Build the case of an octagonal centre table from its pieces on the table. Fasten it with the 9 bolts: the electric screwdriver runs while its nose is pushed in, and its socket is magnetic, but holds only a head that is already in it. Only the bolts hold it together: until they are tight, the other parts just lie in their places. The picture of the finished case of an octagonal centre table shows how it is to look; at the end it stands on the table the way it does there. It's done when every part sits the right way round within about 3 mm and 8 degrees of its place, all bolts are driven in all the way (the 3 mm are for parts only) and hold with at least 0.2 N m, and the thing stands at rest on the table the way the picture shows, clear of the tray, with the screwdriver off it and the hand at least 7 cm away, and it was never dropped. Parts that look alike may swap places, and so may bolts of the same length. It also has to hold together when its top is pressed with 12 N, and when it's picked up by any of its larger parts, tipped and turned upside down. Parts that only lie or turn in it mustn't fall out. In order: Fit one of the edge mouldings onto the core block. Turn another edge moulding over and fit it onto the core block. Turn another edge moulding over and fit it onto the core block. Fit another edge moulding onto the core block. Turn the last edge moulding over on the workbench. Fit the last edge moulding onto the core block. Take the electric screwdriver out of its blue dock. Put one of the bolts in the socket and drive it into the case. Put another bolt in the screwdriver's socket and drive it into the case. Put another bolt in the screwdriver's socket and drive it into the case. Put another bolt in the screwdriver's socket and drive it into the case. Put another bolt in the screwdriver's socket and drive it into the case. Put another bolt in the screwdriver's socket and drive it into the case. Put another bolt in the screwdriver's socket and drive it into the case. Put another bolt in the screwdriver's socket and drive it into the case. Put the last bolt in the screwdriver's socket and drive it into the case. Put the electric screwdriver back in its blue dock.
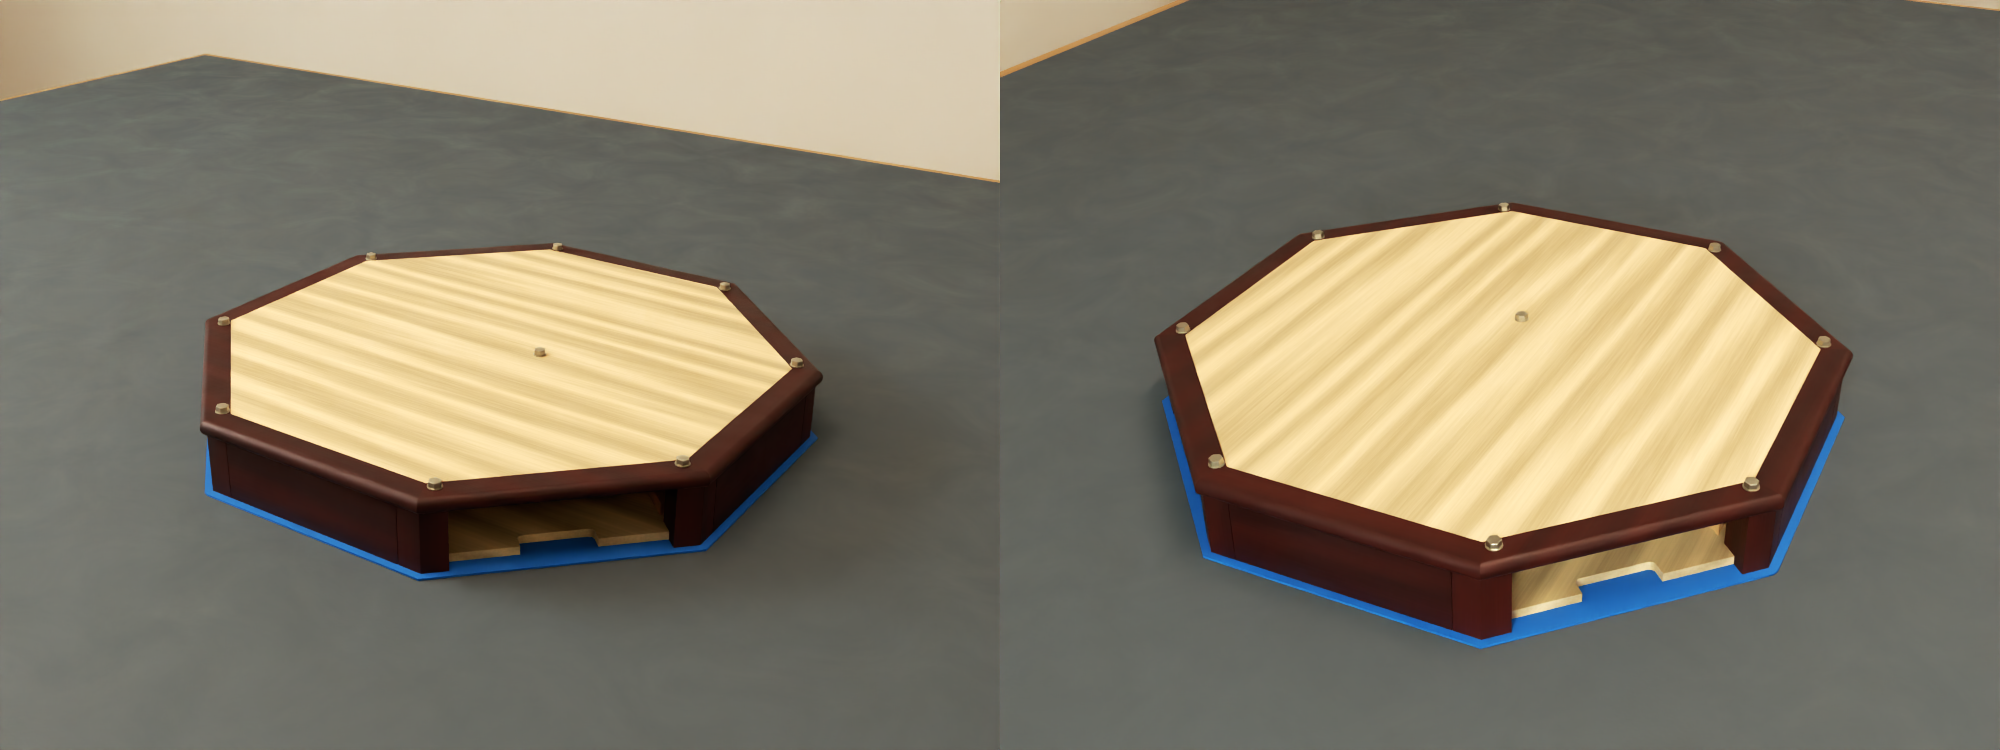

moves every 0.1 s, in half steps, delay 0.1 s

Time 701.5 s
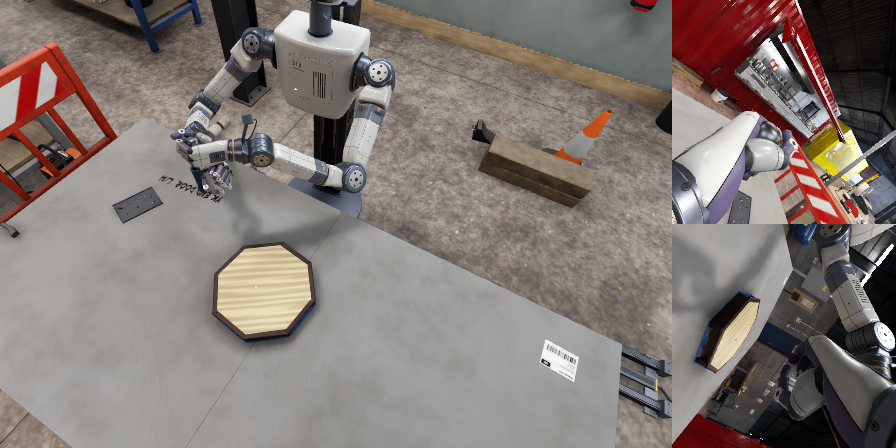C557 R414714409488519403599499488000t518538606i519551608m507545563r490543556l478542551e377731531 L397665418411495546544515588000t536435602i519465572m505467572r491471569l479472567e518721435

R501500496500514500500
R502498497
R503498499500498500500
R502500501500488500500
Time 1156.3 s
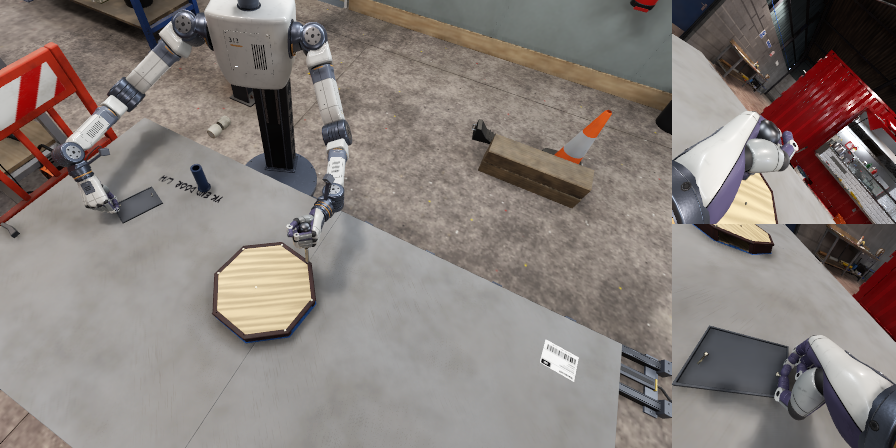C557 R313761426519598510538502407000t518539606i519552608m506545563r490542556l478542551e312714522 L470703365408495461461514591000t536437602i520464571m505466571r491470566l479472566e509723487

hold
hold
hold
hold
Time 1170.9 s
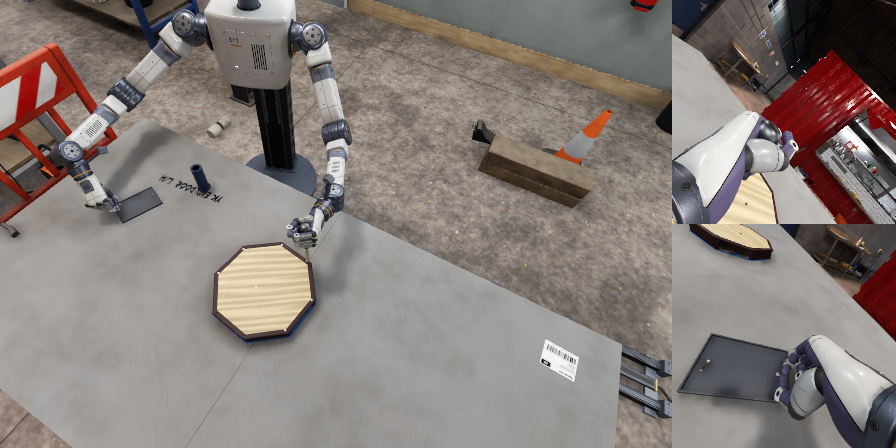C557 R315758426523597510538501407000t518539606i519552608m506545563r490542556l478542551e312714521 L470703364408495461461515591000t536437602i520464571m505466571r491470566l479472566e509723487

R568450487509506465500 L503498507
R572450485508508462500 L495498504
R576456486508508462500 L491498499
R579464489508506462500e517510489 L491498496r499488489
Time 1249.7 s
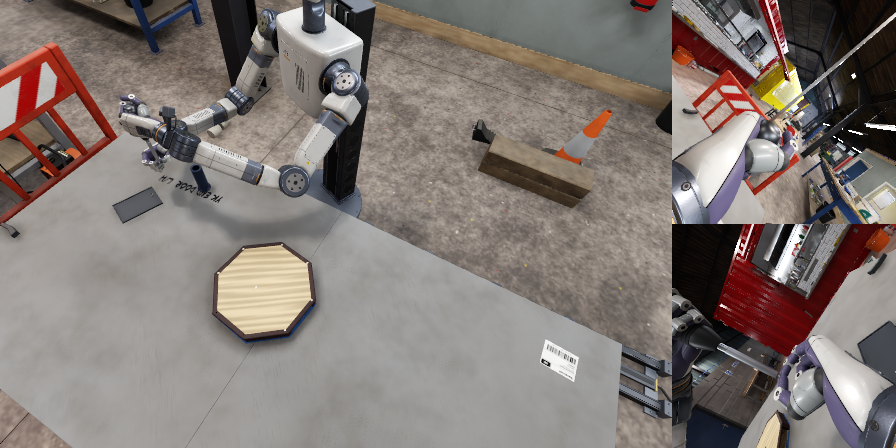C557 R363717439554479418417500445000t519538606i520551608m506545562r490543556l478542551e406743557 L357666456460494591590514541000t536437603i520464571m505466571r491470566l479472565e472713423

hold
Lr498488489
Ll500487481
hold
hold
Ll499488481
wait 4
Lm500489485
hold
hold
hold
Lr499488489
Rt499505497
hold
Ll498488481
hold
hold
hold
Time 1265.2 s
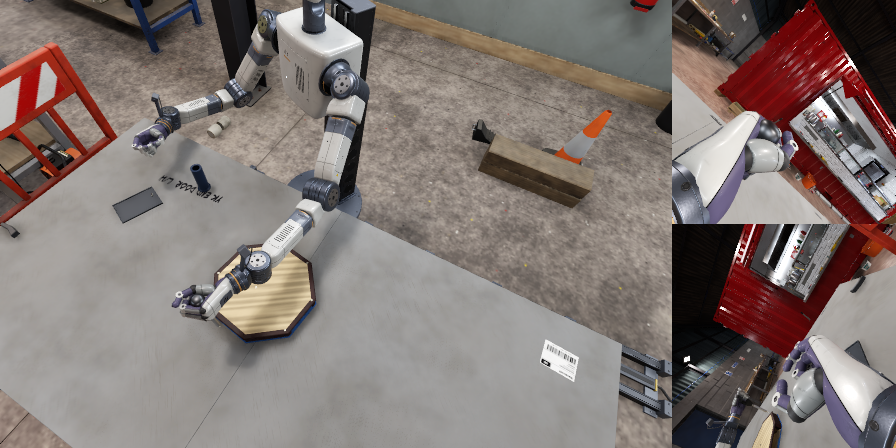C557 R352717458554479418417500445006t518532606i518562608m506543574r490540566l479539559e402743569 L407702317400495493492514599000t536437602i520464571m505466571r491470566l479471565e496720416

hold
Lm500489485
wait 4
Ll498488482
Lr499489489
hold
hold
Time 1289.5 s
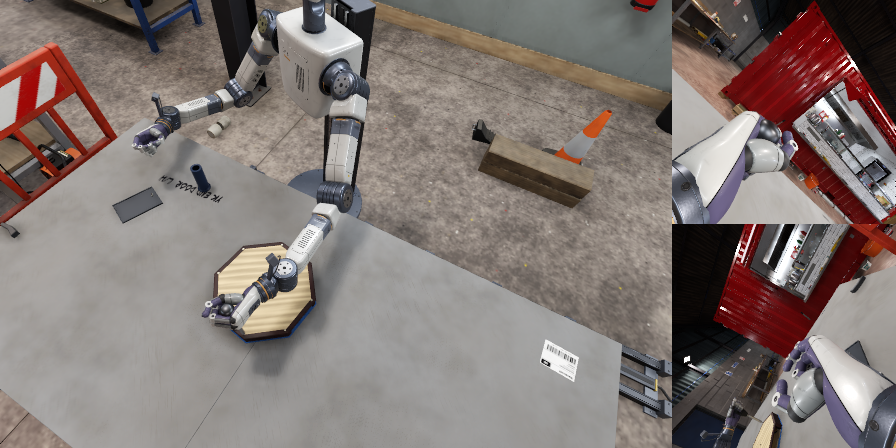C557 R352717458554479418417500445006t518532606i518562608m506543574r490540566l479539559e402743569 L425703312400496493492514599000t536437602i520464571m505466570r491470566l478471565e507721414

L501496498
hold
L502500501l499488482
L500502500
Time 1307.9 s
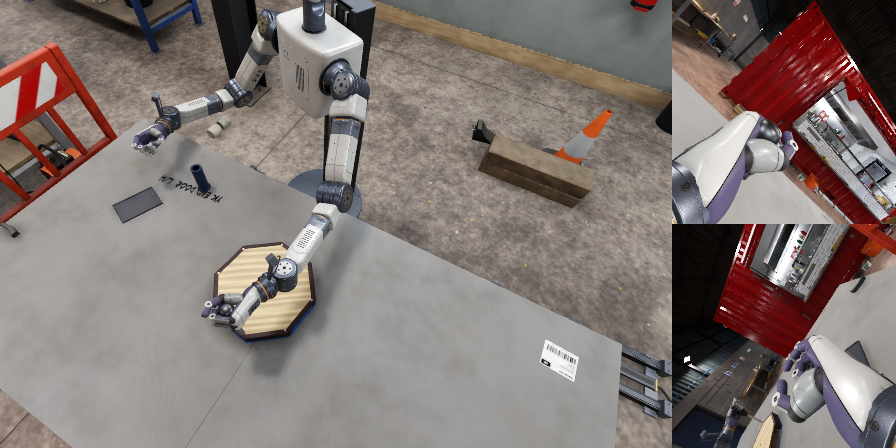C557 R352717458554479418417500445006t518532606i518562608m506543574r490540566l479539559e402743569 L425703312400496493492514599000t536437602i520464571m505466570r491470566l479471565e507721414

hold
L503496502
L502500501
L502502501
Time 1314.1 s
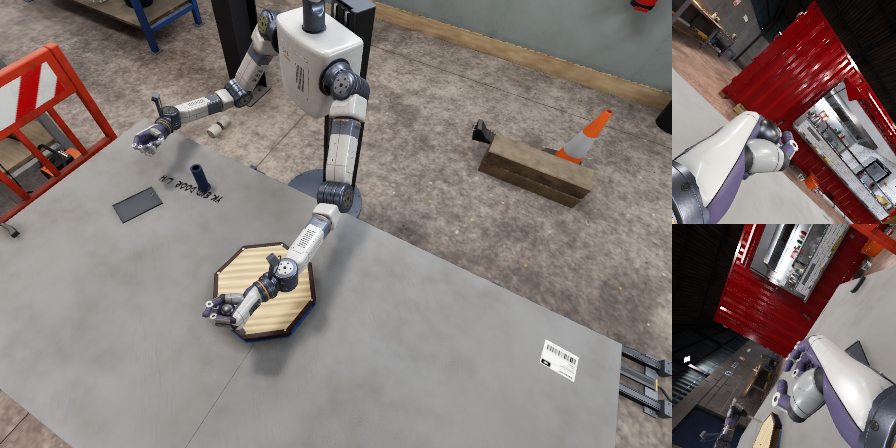C557 R352717458554479418417500445006t518532606i518562608m506543574r490540566l479539559e402743569 L426703312400496493492514599000t536437602i520464571m506466570r491470566l479471565e507721414

L499496497
hold
L499496497l499488482
L498498499
L498502499
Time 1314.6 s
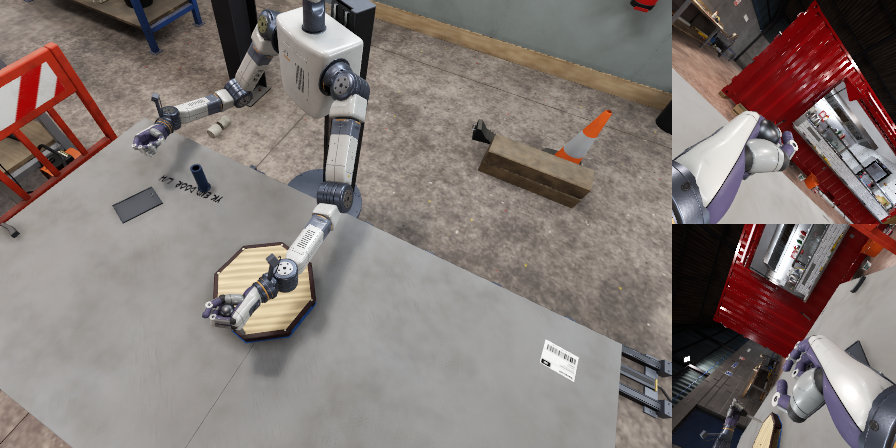C557 R352717458554479418417500445006t518532606i518562608m506543574r490540566l479539559e402743569 L425703312400496493492513599000t536437602i520464571m505466570r491470566l479471565e507721414

hold
hold
hold
Lm500489486r498488490
hold
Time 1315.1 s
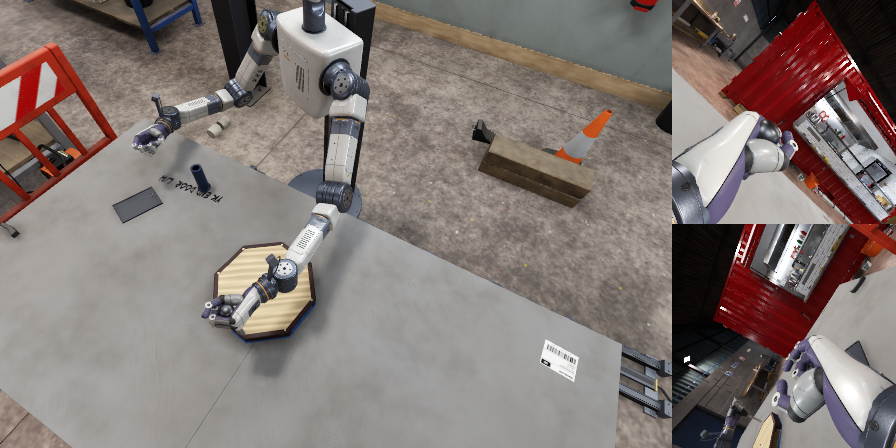C557 R352717458554479418416500445006t518532606i518562608m506543574r490540566l479539559e402743569 L425703312400496493492514599000t536437602i520464571m505466571r491470566l479471565e507721414

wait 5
Ll498488482
L500502500
Lm500490485r499489489
hold
Li502492485
Ll499488482
hold
L500502500l500488482
Li501492485l499488482
hold
hold
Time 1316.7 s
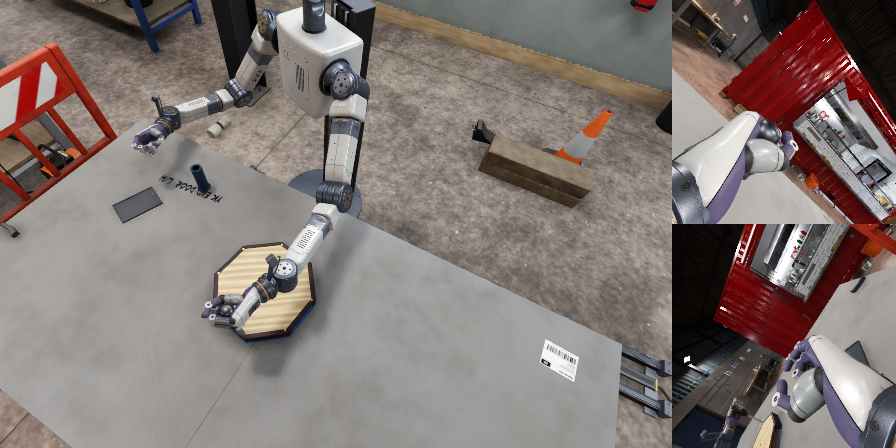C557 R352717458554479418417500445006t518532606i518562608m506543574r490540566l479539559e402743569 L425703312400496493492514599000t536437602i520464571m506466570r491470566l479471565e507721414

hold
hold
hold
hold
hold
hold
hold
hold
hold
hold
hold
Ll499488481
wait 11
Lr498488490
hold
hold
hold
hold
hold
Li501492485
Lm500489486
Ll500488482
hold
hold
Lr499489489
hold
hold
Ll499488482
hold
L500498500
L500496500
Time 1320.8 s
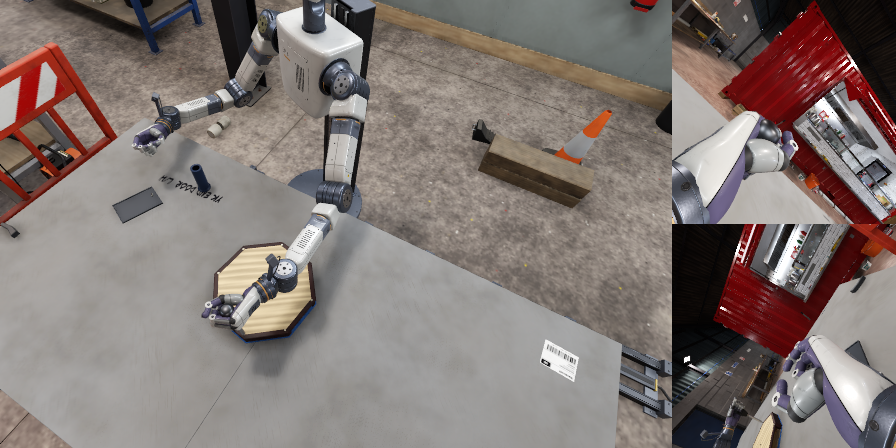C557 R352717458554479418417500445006t518532606i518562608m506543574r490540566l479539559e402743569 L425703312400496493492514599000t536437602i520464571m506466571r491470566l479471565e507721414

L500494500
L500492500
hold
L502492501
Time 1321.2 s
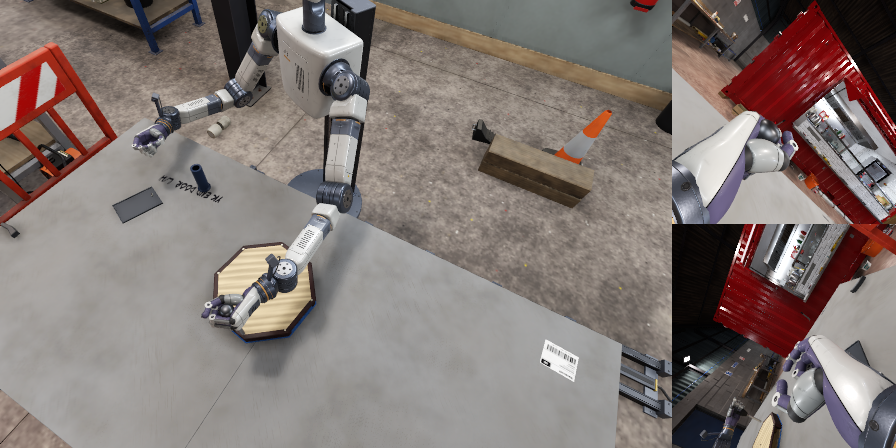C557 R352717458554479418417500445006t518532606i518562608m506543574r490540566l479539559e402743569 L425703312400495493492514599000t536437602i520464571m506466571r491470566l479471565e507721414

hold
hold
Lm499490485l498488482
hold
hold
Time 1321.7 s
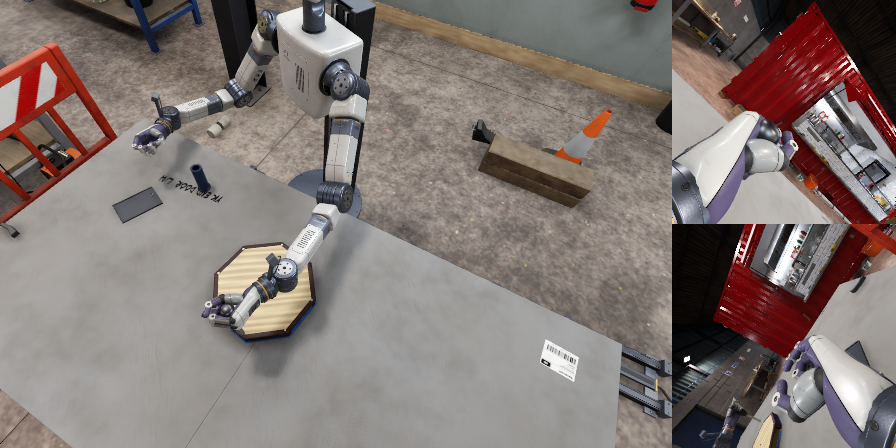C557 R352717458554479418417500445006t518532606i518562608m506543574r490540566l479539559e402743569 L425702312400495493492514599000t536437602i520464571m505466570r491470566l478472565e507721414

hold
Ll499488482
hold
hold
L500498500
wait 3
Lm500489486
Lr498488489
Ll500488482
hold
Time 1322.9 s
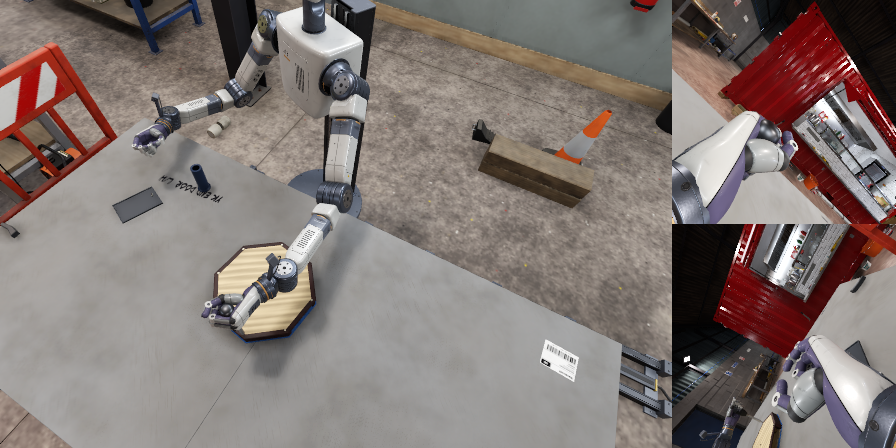C557 R352717458554479418417500445006t518532606i518562608m506543574r490540566l479539559e402743569 L425702312400495493492514599000t536437602i520464571m505466570r491470566l479471565e507721414

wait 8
Ll499488482
Lm500489485
hold
hold
Lr499488490
hold
hold
hold
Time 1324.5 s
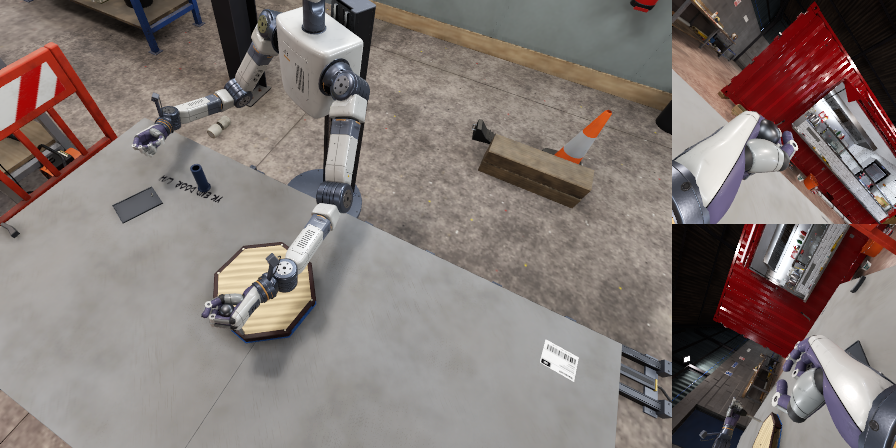C557 R352717458554479418417500445006t518532606i518562608m506543574r490540566l479539559e402743569 L425702312400495493492514599000t536437602i520464571m505466570r491470566l479471565e507721414

hold
hold
hold
hold
Lr499489489
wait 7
Ll498488482
hold
hold
Lr498488489l499488482
hold
hold
hold
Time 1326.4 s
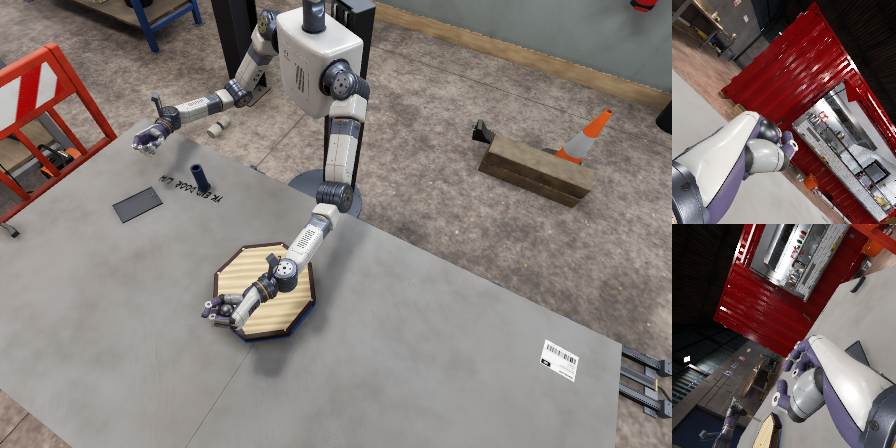C557 R352717458554479418417500445006t518532606i518562608m506543574r490540566l479539559e402743569 L425702312400495493492514599000t536437602i520464571m505466570r491470566l478472565e507721414

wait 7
Ll500488482
hold
hold
hold
hold
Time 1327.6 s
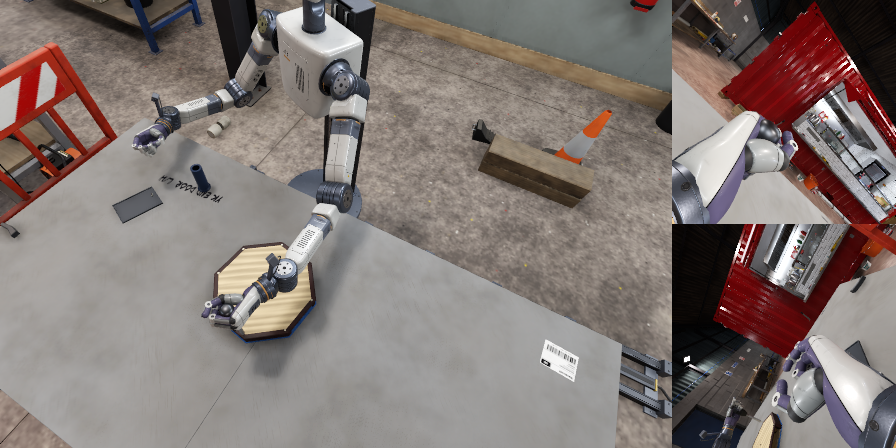C557 R352717458554479418417500445006t518532606i518562608m506543574r490540566l479539559e402743569 L425702312400495493492514599000t536437602i520464571m505466570r491470566l479471565e507721414

hold
Li502492485r499488490
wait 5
Li501492485l499488482
hold
hold
Lr499489489
hold
hold
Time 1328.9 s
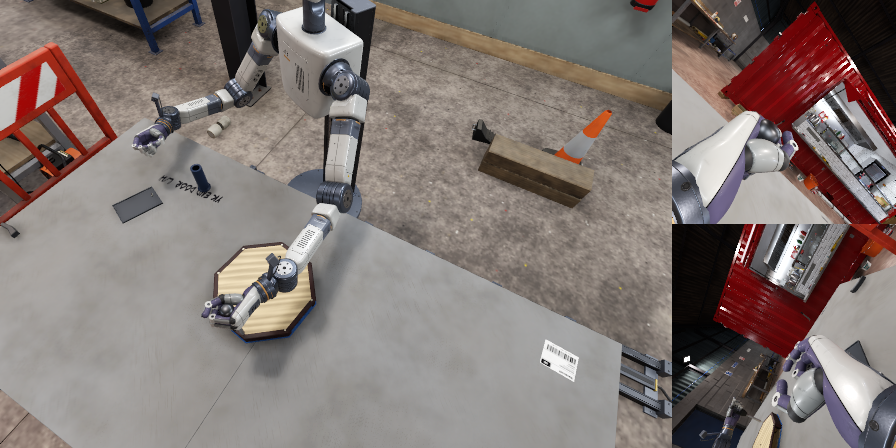C557 R352717458554479418417500445006t518532606i518562608m506543574r490540566l479539559e402743569 L425702312400495493492514599000t536437602i520464571m505466570r491470566l479471565e507721414

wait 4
Ll498488482
Lr498488489
hold
hold
L501500498
Ll499488482
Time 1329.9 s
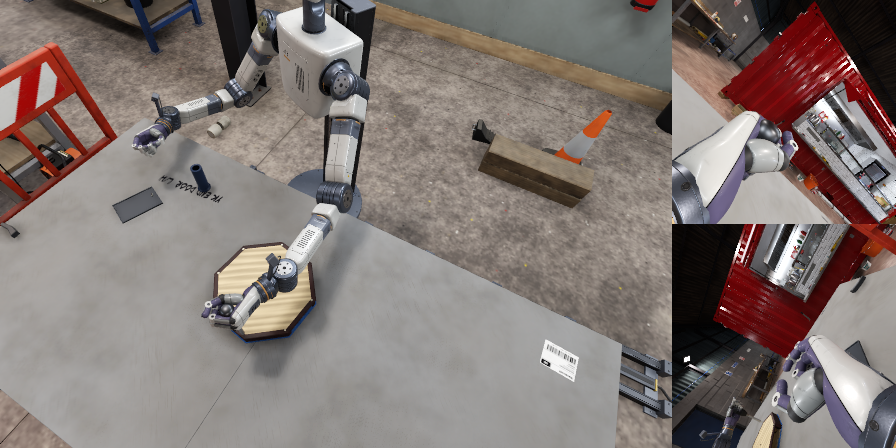C557 R352717458554479418417500445006t518532606i518562608m506543574r490540566l479539559e402743569 L425702312400495493492514599000t536437602i520464571m505466570r491470566l478472565e507721414

L500502500
L500504500
L500504500
L500502500
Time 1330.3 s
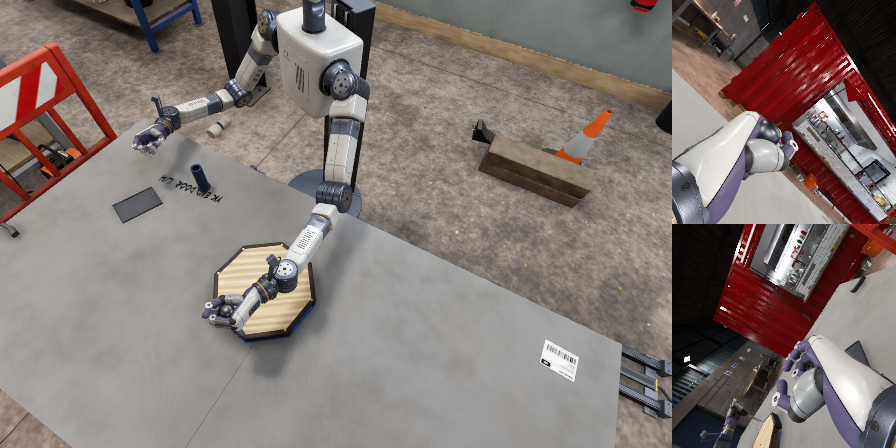C557 R352717458554479418417500445006t518532606i518562608m506543574r490540566l479539559e402743569 L425703312400495493492514599000t536437602i520464571m505466570r491470566l478472565e506721414

hold
hold
hold
Ll500488481
Li501492485
hold
hold
Lm500489486
hold
hold
hold
hold
Lr499488489
Ll499488482
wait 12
Ll498488482
hold
hold
hold
hold
Lr498488489l500488482
Ll499488482
hold
hold
hold
hold
hold
hold
hold
hold
hold
hold
hold
Lm499490485
hold
hold
hold
hold
L500498500l500488481
L500496500
Lm500489485
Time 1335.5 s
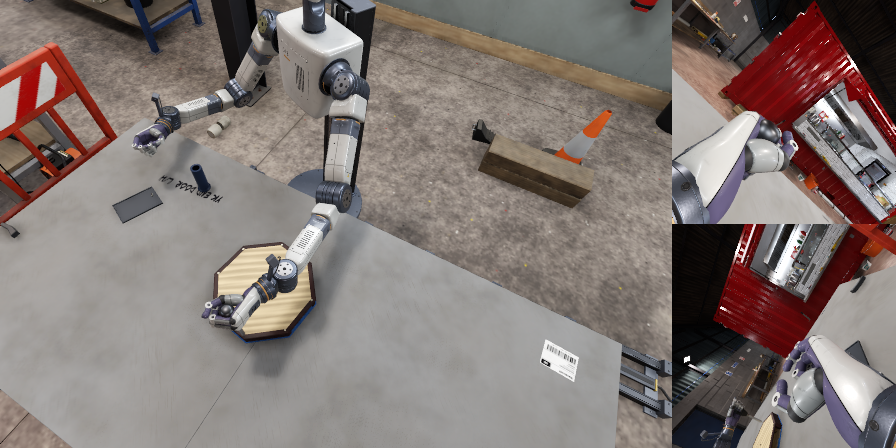C557 R352717458554479418417500445006t518532606i518562608m506543574r490540566l479539559e402743569 L425703312400495493492514599000t536437602i520464571m505466570r491470566l479471565e506721414

L497496501
L497498501
L497502501
hold
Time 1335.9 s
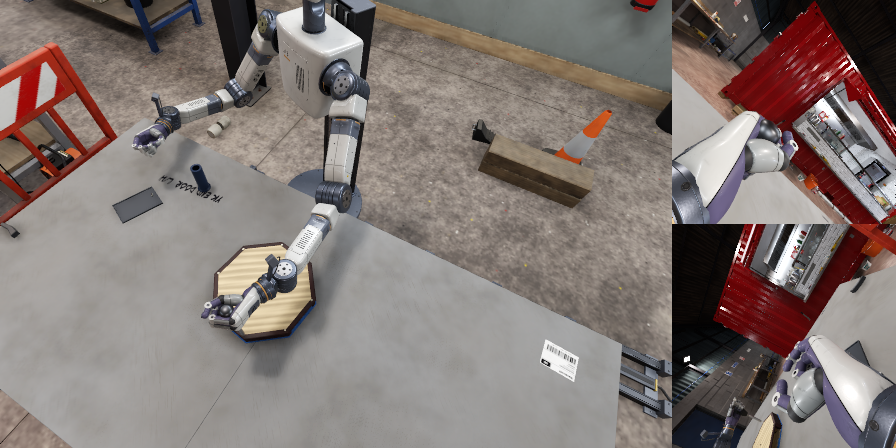C557 R352717458554479418417500445006t518532606i518562608m506543574r490540566l479539559e402743569 L425703312400495493492514599000t536437602i520464571m505466570r491470566l479471565e506721414

hold
hold
Ll499488482
hold
hold
hold
Lr499488490
hold
hold
hold
hold
hold
hold
hold
Lr499489489l498488482
Lm500489486
hold
hold
hold
Ll499488482
hold
Lr498488489
hold
hold
hold
hold
hold
hold
Ll500488481
hold
hold
hold
hold
hold
hold
hold
Ll499488482
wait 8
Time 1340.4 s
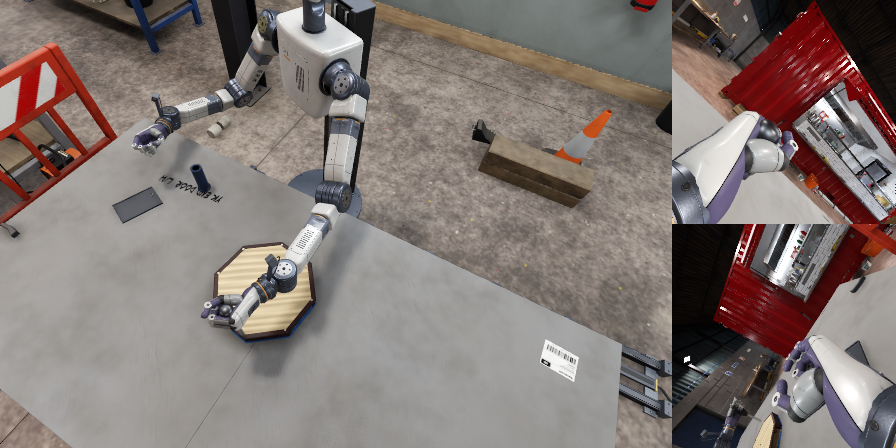C557 R352717458554479418417500445006t518532606i518562608m506543574r490540566l479539559e402743569 L425703312400495493492514599000t536437602i520464571m506466570r491470566l479471565e506721414

Lm500490485
hold
Ll498488482
L503498499
L506496499
hold
L504496501l499488482
L503500502
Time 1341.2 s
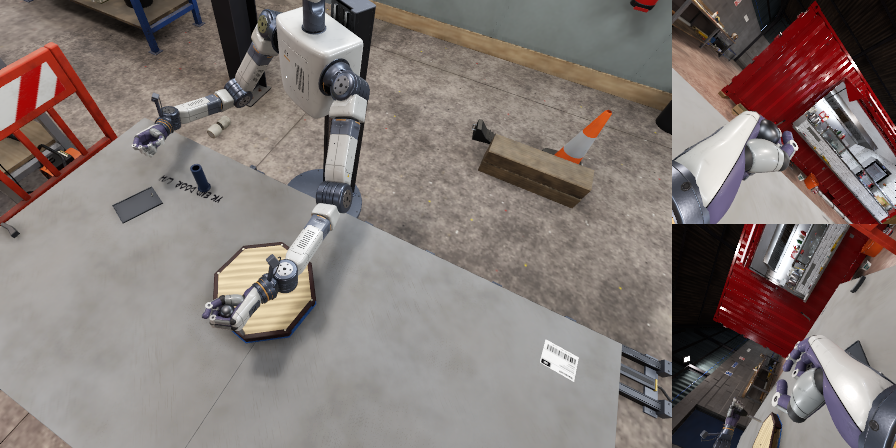C557 R352717458554479418417500445006t518532606i518562608m506543574r490540566l479539559e402743569 L425703311400495493492513599000t536437602i520464571m506466570r491470566l478472565e507721414

L502502501
Lr499488490
hold
hold
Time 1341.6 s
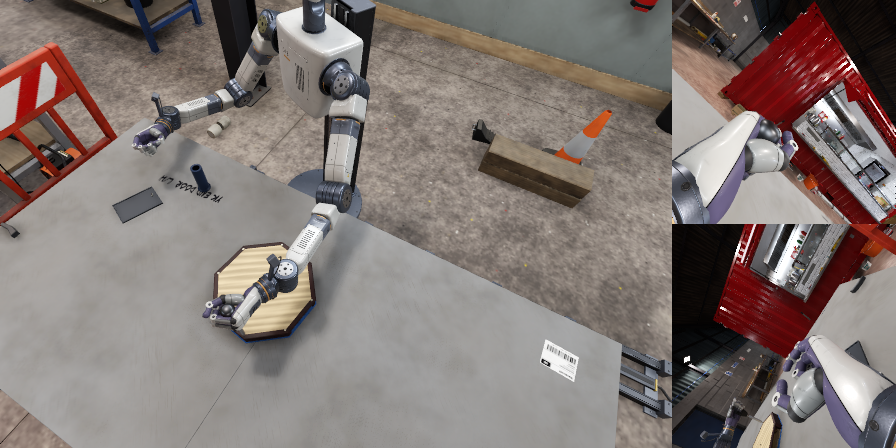C557 R352717458554479418416500445006t518532606i518562608m506543574r490540566l479539559e402743569 L426703312400495493492514599000t536437602i520464571m506466570r491470566l478472565e506721414

hold
hold
hold
Ll500488482
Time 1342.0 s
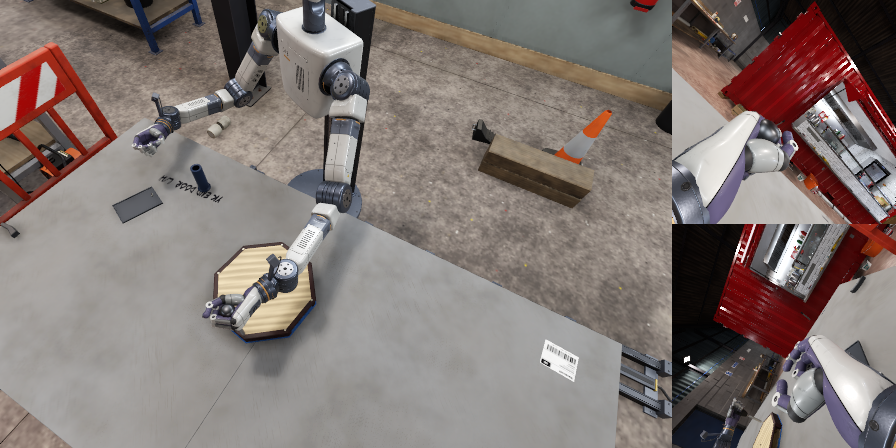C557 R352717458554479418416500445006t518532606i518562608m506543574r490540566l479539559e402743569 L426703312400495493492514599000t536437602i520464571m506466570r491470566l478471565e506721414

hold
hold
hold
L502496501
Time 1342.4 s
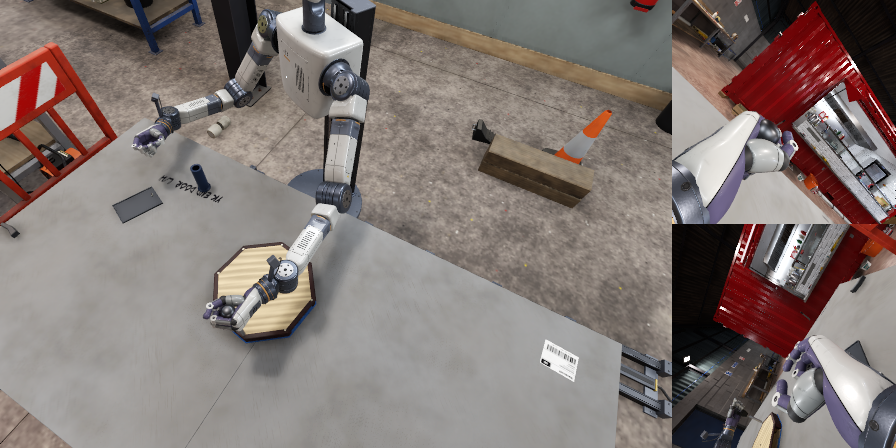C557 R352717458554479418417500445006t518532606i518562608m506543574r490540566l479539559e402743569 L426704312400495493492513599000t536437602i520464571m506466570r491470566l479471565e506721414

hold
Lr498489489
hold
Lm499489486
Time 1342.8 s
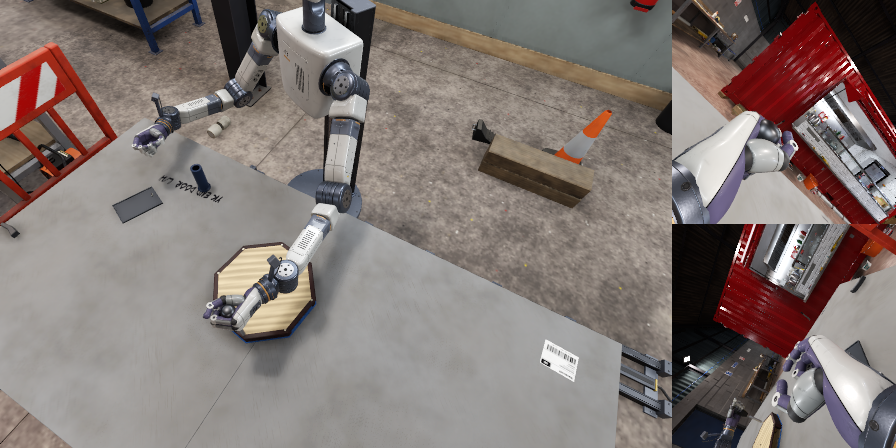C557 R352717458554479418417500445006t518532606i518562608m506543574r490540566l479539559e402743569 L426704312400494493492513599000t536437602i520464571m506466570r491470566l479471565e506721414

Ll499488482
hold
hold
hold
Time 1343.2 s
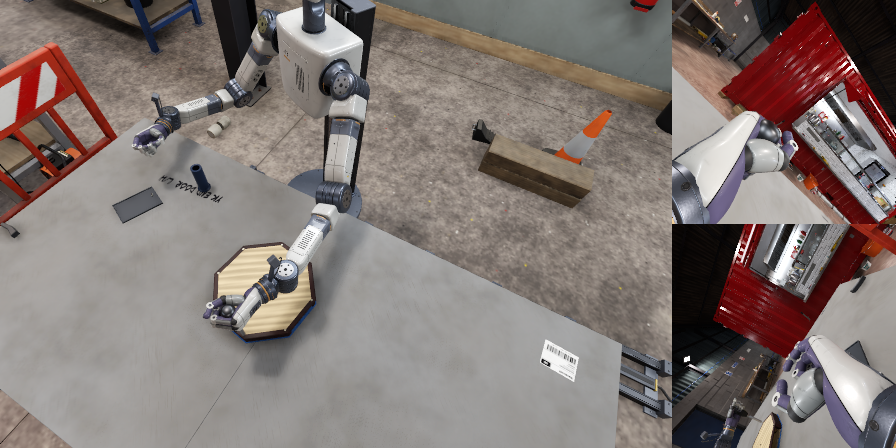C557 R352717458554479418417500445006t518532606i518562608m506543574r490540566l479539559e402743569 L426704312400494493492513599000t536437602i520464571m505466571r491470566l479471565e506721414

Lr499488489
hold
Lm500489486
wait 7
L500496500l498488482
L497492501
L496492502e508494496
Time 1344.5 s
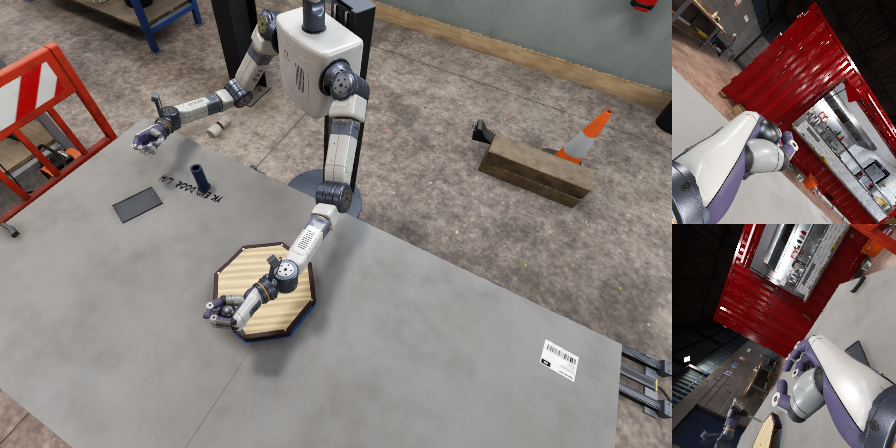C557 R352717458554479418417500445006t518532606i518562608m506543574r490540566l479539559e402743569 L426704312400495493492513599000t536437602i520464571m505466571r491470566l479471565e506721414

L496494502499500497500
L498500503i502492485l499488482
L498504503
L499504502
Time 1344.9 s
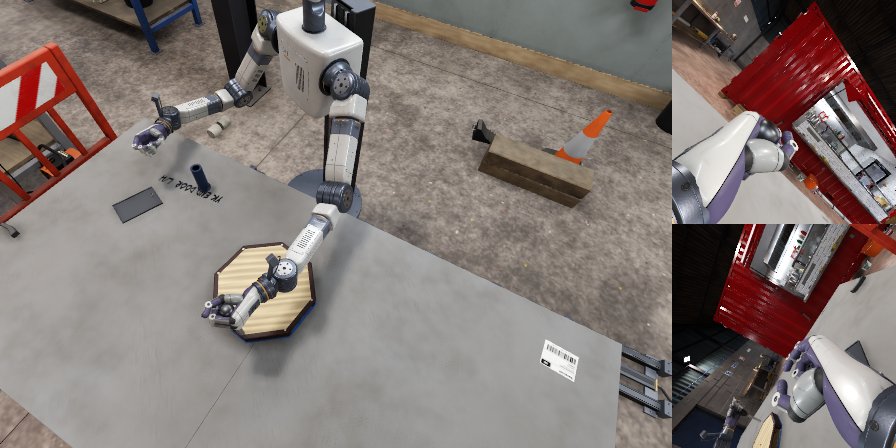C557 R352717458554479418417500445006t518532606i518562608m506543574r490540566l479539559e403743569 L425703312400495493492514599000t536437602i520464571m505466571r491470566l478472565e507721414

Lm500490485
hold
hold
hold
hold
Li501492485l500488481
hold
hold
hold
hold
hold
hold
hold
hold
Ll499488482
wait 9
Lr498488490
hold
hold
